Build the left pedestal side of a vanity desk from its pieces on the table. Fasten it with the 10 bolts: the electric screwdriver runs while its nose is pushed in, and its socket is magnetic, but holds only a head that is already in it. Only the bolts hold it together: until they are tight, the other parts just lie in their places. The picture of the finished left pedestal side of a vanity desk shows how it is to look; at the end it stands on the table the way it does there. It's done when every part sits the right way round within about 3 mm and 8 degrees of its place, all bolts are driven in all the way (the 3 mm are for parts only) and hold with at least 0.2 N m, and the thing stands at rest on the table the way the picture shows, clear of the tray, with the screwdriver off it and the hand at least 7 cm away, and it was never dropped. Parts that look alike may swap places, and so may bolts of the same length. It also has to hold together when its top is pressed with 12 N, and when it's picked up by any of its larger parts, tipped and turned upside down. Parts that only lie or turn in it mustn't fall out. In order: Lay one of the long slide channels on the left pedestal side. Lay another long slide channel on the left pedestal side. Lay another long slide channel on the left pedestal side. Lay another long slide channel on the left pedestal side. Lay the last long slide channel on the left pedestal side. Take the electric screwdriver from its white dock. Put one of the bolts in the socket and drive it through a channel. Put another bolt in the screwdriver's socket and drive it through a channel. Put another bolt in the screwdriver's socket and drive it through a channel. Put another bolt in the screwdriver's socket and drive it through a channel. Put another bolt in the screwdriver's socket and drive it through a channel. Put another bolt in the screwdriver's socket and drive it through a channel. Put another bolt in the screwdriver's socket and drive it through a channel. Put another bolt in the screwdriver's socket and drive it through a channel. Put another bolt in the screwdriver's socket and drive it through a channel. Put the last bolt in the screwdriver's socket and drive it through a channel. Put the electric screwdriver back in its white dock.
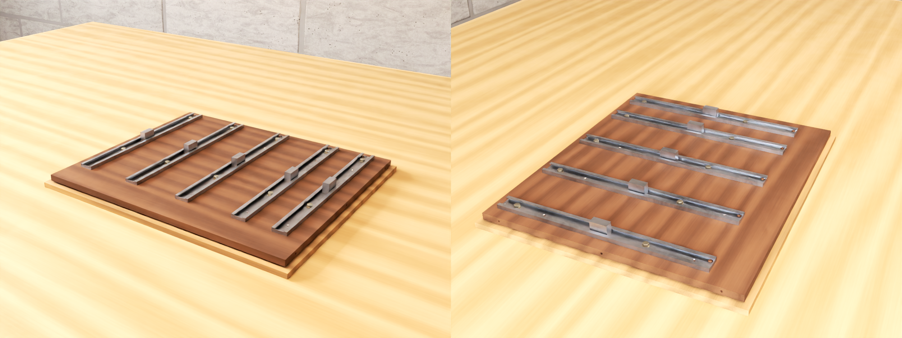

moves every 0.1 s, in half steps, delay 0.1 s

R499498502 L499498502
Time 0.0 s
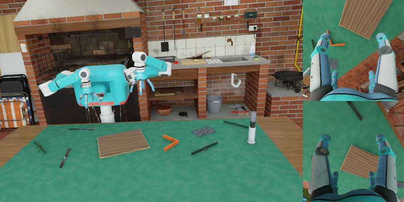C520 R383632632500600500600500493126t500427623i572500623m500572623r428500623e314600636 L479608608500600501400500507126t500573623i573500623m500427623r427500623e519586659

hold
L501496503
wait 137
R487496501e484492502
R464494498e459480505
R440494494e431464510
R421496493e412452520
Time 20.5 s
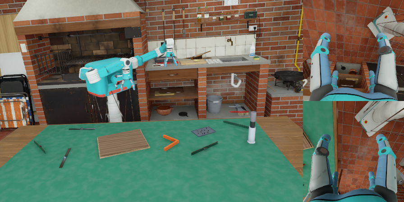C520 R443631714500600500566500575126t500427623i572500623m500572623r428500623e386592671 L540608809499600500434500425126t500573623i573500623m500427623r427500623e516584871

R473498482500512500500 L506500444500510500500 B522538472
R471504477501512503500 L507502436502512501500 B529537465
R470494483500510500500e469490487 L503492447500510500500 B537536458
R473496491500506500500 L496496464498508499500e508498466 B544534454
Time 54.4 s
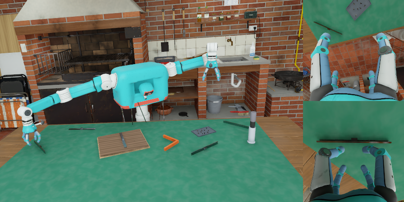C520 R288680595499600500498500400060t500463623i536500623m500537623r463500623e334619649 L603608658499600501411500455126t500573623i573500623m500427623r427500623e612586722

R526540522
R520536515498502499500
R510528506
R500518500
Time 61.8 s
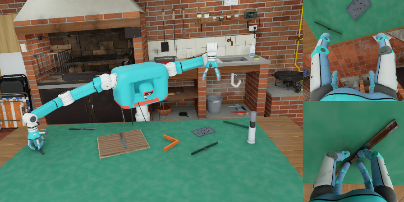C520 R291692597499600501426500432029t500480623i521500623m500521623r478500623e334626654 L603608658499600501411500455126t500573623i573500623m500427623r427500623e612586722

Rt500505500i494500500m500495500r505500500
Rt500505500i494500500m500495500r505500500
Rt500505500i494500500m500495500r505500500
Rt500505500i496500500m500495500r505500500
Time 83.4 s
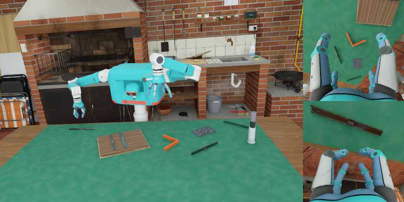C520 R343674683497600504420495559040t500473623i527500623m500527623r473500623e321623747 L502608576500600501410500543126t500573623i573500623m500427623r427500623e562586611

R500496478500492500500 L525496517500494500500 B520475482
R501498466499490502500 L538498518500490500500 B514474496
R502496458499490502500 L548496520500488500500 B509473510
R506494459500490500500 L552494522499488502500
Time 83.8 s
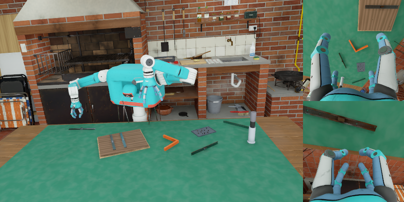C520 R338674681497600504422495562040t500473623i527500623m500527623r473500623e323625752 L494608569500600501412500547126t500573623i573500623m500427623r427500623e553586595

R505496472500492500500e494508467 L532496516500492500500
R502498494 L508498506500498500500
R498498510498502499500 L492496499500502500500
R498498514 L488496497500504500500
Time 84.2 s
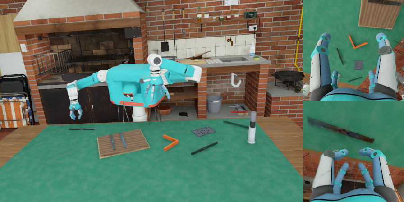C520 R339674674497600504418495557040t500473623i527500623m500527623r473500623e320627741 L502608572500600501409500541126t500573623i573500623m500427623r427500623e561585601

R501498509500502500500 L492498499
hold
R501496503 L500496500
hold
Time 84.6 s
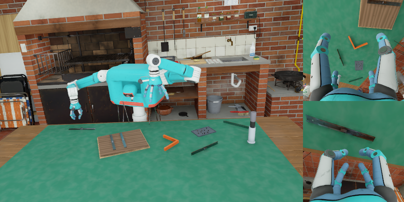C520 R339674675497600504418495558040t500473623i527500623m500527623r473500623e321627743 L500608571500600501409500542126t500573623i573500623m500427623r427500623e559585600

R500498500 L501498503 B500500500
R500498500
hold
R501498498 L502496501
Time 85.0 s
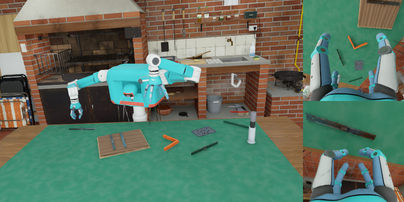C520 R340674677497600504419495558040t500473623i527500623m500527623r473500623e321627744 L500608572500600501409500542126t500573623i573500623m500427623r427500623e560585600

hold
L504496502
hold
R500496504 L499496502
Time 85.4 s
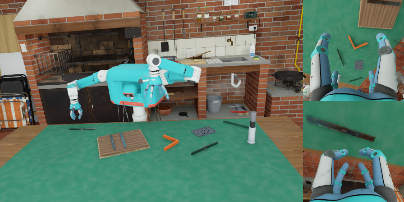C520 R339674675497600504418495558040t500473623i527500623m500527623r473500623e321627743 L501608572500600501409500542126t500573623i573500623m500427623r427500623e560585600

hold
hold
hold
hold
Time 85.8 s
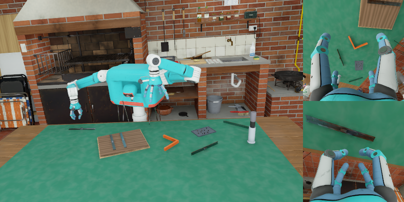C520 R339674675497600504418495558040t500473623i527500623m500527623r473500623e321627743 L500608571500600501409500542126t500573623i573500623m500427623r427500623e560585600

hold
hold
hold
hold
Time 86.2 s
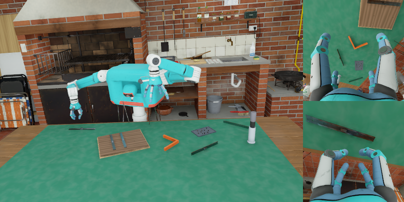C520 R339674675497600504418495558040t500473623i527500623m500527623r473500623e321627743 L500608571500600501409500542126t500573623i573500623m500427623r427500623e560585600

hold
Rt500498500i502500500m500502500r498500500 L502498501t500497500i497500500m500503500r503500500
R503498497500486500500t500490500i510500500m500510500r490500500 L512510503500490500500t500489500i489500500m500511500r511500500e515496511
R506500492501470498500 L529528503500476500500t500488500i488500500m500512500r512500500e535492525
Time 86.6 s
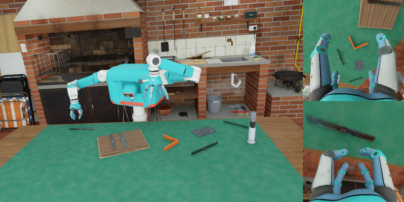C520 R339674675497600504418495557042t500472623i527500623m500527623r472500623e321627743 L501608571500600501409500541126t500571623i571500623m500429623r429500623e560585600

R508500486501452498500 L550548499500464500500t500490500i489500500m500511500r511500500
R507500483501440498500 L563562494500454500500t500493500i489500500m500511500r511500500
R508500482502434496500 L567570495500448500500t500494500i489500500m500511500r511500500
R508502482502432496500 L565572501500448500500t500495500i489500500m500511500r511500500
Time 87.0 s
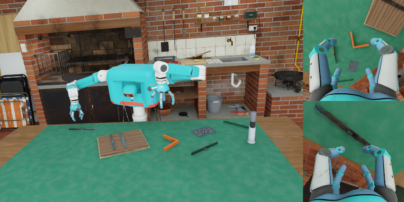C520 R341675672497600503402496522060t500464623i536500623m500536623r464500623e320627740 L512620571500600501401500513101t500558624i556500624m500444624r444500624e569585607

R507502483501430498500 L565570501500448500500t500495500i489500500m500511500r511500500
R508500482501428498500 L568570498500446500500t500493500i489500500m500511500r511500500
R510500480500430496500 L568570498500446500500t500492500i489500500m500511500r511500500
R510500480500430496500 L568570498500446500500t500491500i495500500m500505500r505500500
